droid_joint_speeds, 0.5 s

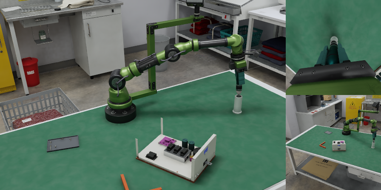R joints -60 59 6 28 -35 100 144, 298 552 186, 8 17 -98, 93 -38 1, 30. Camera 1417 -569 905, -79 40 -46, 47 88 -4

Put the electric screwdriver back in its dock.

[-0.02, 0.10, -0.03, -0.15, -0.04, 0.11, -0.06, 1.00]
